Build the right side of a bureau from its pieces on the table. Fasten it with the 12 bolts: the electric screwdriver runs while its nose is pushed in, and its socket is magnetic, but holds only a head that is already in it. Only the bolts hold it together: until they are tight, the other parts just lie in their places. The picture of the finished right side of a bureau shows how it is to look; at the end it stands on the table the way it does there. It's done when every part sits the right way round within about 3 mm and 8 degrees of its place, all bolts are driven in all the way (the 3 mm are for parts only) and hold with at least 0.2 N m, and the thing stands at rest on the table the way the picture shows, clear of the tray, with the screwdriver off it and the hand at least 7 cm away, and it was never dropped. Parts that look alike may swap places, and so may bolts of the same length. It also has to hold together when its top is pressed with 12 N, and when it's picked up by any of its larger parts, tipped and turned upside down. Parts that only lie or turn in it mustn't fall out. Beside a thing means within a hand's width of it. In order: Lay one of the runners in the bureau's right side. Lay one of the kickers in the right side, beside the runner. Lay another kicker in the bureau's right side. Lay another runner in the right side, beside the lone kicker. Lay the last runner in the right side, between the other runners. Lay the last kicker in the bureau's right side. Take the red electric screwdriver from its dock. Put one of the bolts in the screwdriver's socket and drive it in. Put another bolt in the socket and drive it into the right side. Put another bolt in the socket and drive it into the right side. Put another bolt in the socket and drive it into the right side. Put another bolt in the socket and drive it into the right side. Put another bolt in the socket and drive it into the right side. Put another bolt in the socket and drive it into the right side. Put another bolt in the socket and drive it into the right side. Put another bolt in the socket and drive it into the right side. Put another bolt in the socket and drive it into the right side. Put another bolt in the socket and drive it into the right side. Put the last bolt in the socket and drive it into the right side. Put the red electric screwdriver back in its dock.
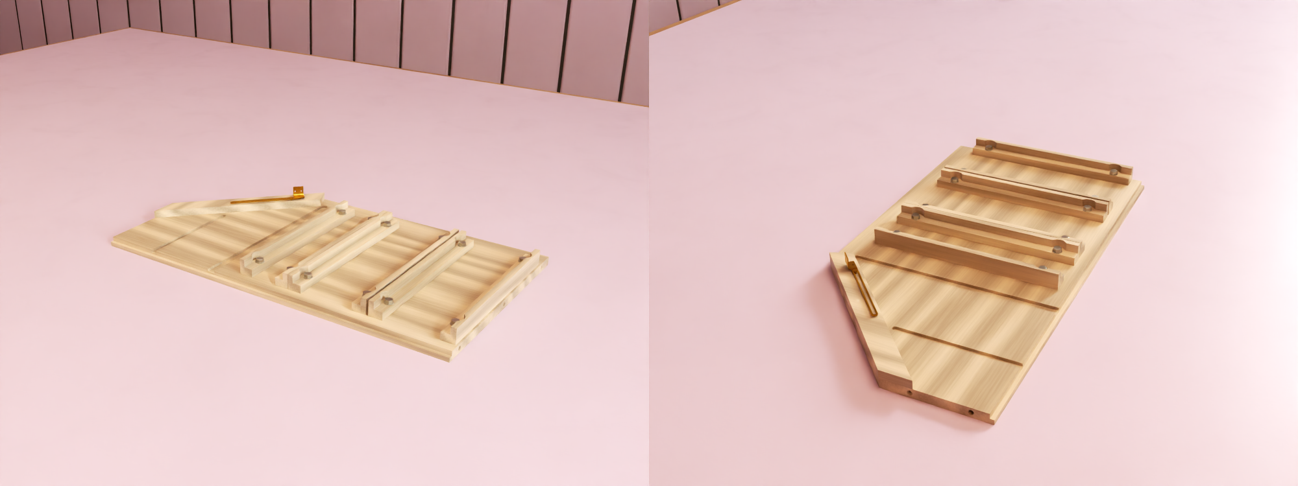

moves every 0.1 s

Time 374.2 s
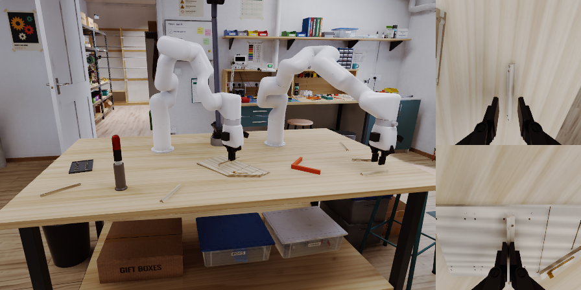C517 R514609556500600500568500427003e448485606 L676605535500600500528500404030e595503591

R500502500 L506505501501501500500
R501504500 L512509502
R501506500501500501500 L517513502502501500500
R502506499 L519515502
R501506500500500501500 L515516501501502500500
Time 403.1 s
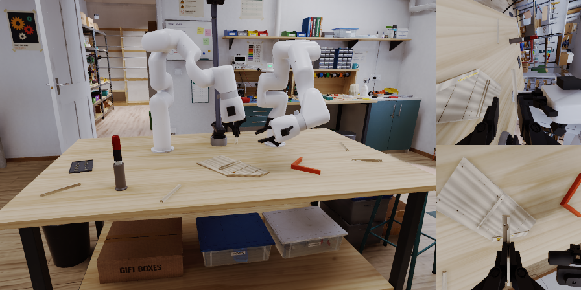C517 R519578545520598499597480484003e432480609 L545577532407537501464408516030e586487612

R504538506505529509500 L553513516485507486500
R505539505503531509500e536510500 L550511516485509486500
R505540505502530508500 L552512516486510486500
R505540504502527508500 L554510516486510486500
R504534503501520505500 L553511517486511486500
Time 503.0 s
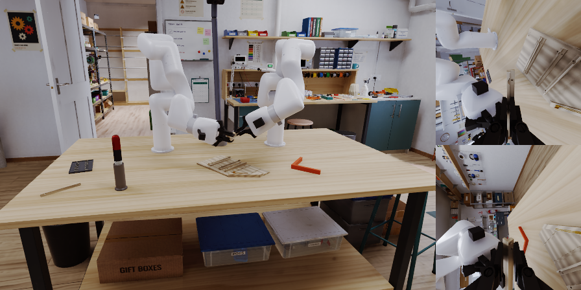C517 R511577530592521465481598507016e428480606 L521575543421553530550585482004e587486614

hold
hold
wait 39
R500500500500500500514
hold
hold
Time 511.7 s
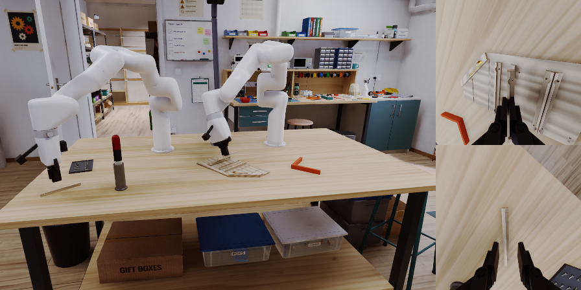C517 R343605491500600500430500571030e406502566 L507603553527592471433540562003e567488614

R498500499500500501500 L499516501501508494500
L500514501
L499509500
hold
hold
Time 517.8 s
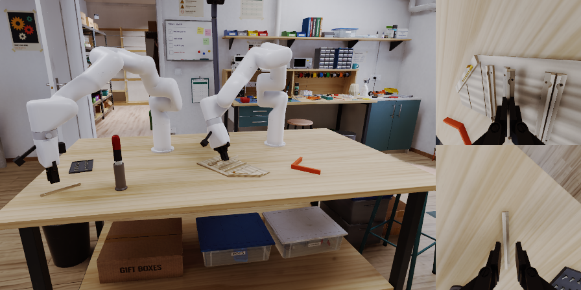C517 R342606489500600500430500571018e406503564 L507609553529591470437542566003e565490610

R490510484 L501505500499501499500
R491514484500498500500 L501505500
R493514487 L502506499
R495513492 L502506499
R499511496 L500506500
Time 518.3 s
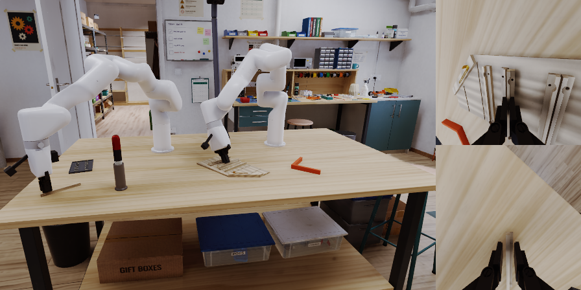C517 R338613483500600500428500570018e402512559 L507612553530590469438543566003e564491608

R501509499 L499503500
R500506500 L500502500
R499504501
hold
hold
R500499500500500500482
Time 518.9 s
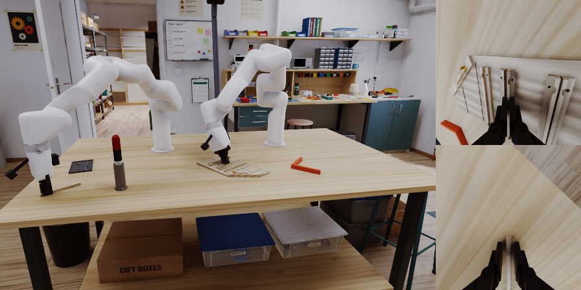C517 R339616483500600500428500570018e401513558 L507613553530590469438543566003e564492608

hold
hold
hold
hold
hold
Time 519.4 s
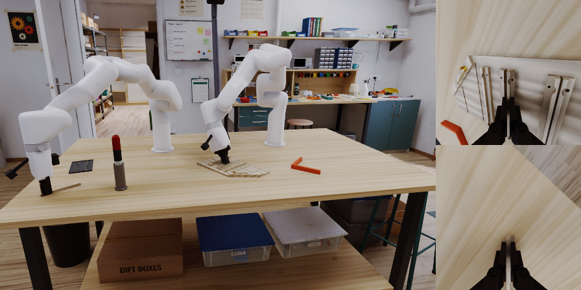C517 R339615483500600500428500570006e401513558 L507613553530590469438543566003e564492608

hold
hold
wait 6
L501500500
L501500500500500500514
L501500500500500500508
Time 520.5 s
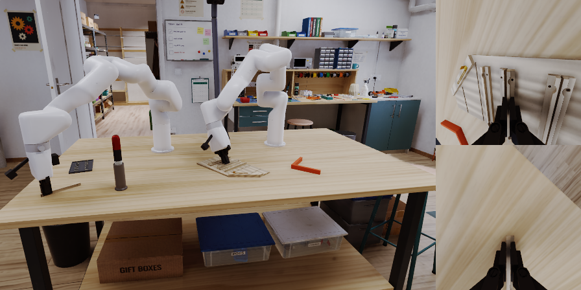C517 R339615483500600500428500570006e401513558 L507613553530590469438543566003e564492608

hold
hold
hold
hold
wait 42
R500497500 L500498500
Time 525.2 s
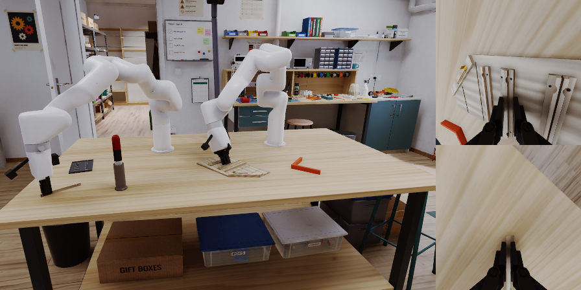C517 R339615483500600500428500570006e401513558 L508613553530590469438543566014e564492608

R500491500 L499496501
R503484503500501499500 L498489501
R508479507501503497500 L498482502500499500504
R518479515502507495500 L499472499500496503500
R528483524504511492500 L503465495500491506500
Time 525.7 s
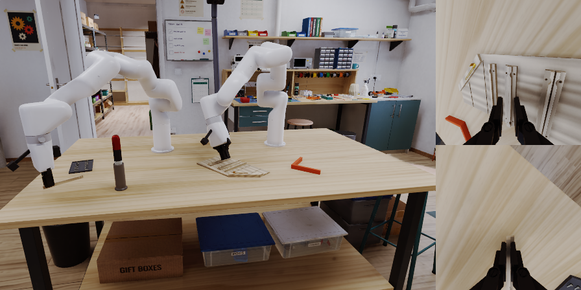C517 R342607486503600501432502573006e403507562 L507605553529591469436542564019e566489612

R538489531505514490500 L508459489500483510500
R541492533507516489500 L510457487501476513500
R545492533508516488500 L514454484502471515500
R544493533509516488500 L514455484503470515500
R543492534509516489500 L514455483504468514500
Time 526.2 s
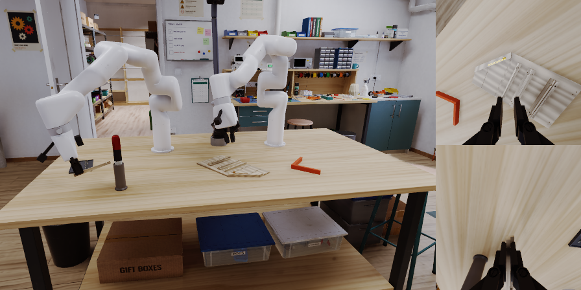C517 R364602503524597508456503590006e409495572 L512583547518596481408524531018e573482625

R544491535510516489500 L515453482505467514500
R545491534511516489500 L514455482506468513500
R545493535512516489500 L513457482507468511500
R545494534512515490500 L511469485507473509500
R546493534512514490500 L509485489506479506500
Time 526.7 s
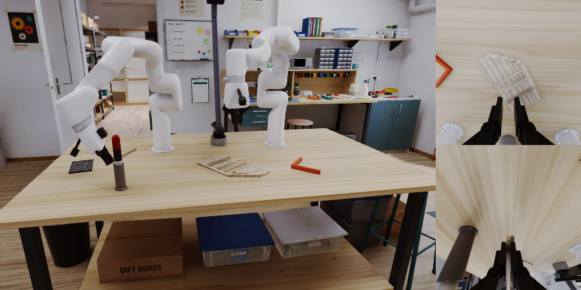C517 R387598521545588516483490598006e413487584 L519561538503600496403502477018e576481628

R546492533513514490500 L505506495504488503500
R545492535514514490500 L502519497502495501500
R546492534514513490500 L501523499
R545492530514512491500 L500518501500500500500
R548492524516512491500 L500508500
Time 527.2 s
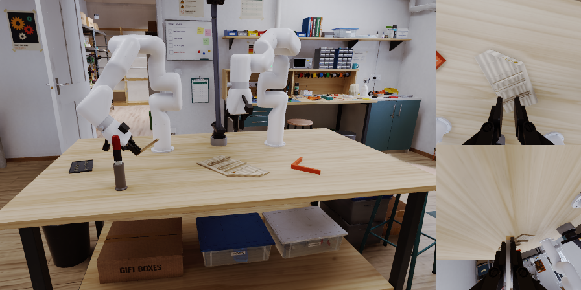C517 R412594538564574522504468595006e415482597 L520568537500600500406500467018e577482624

R550493517516511492500
R552492511516511492500
R553492508517511492500
R555491506517510492500 L500500500
R556491505517509492500
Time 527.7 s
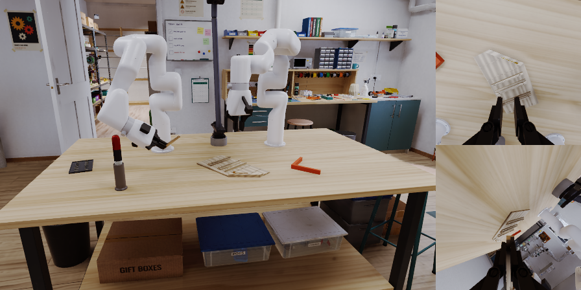C517 R440590545578556529515439578006e418481599 L520569537500600500406500467018e577482624

R555490504518509492500
R555491505519508492500
R553492504518508492500
R554491505519507492500
R555491505519506493500
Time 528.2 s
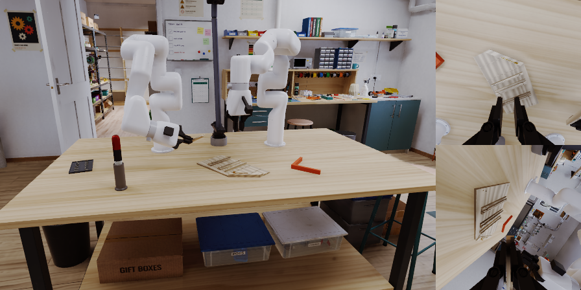C517 R469585547588534533514415550006e422482595 L520569537500600500406500467018e577482624

R554490504519506493500
R557491505520505493500
R556491504520504493500
R554492504519503493500
R550493503518503494500
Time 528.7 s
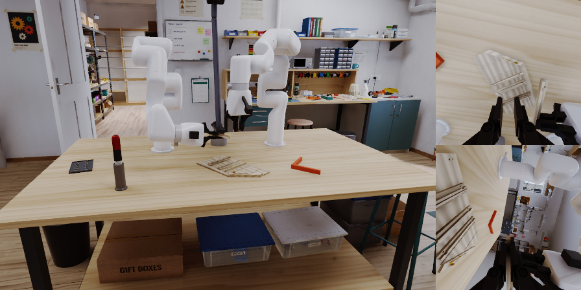C517 R497580549593511534506402517006e429485588 L520568537500600500406500467018e577482624

R542495503515502495500e518509487
R528497502510501496500
R514499500505501498500
R506499500
hold
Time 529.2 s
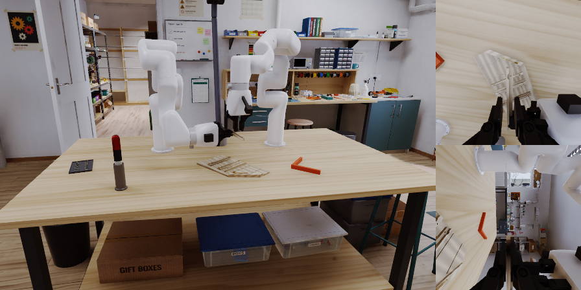C517 R511578551594500534500400500006e435488584 L520568537500600500406500467018e577482624

hold
hold
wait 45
L500501500
L500502500
L500505501500499501500
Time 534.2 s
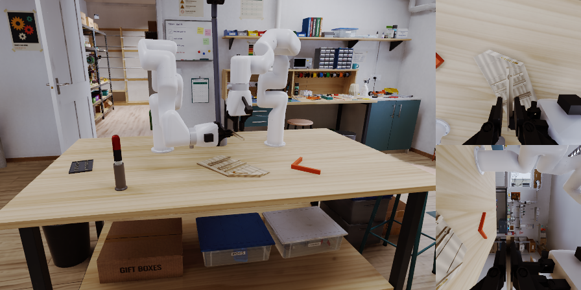C517 R511578551594500534500400500006e434488584 L520569537500600500406500467018e577482624

L500508501
L501510500
L500509499499500500500
L500508499
L499505500
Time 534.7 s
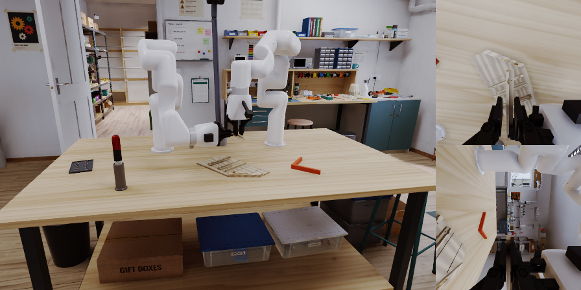C517 R511578551594500534500400500006e434488584 L520573537500600499406499466018e577482623

hold
hold
hold
L500500500500500500482
hold
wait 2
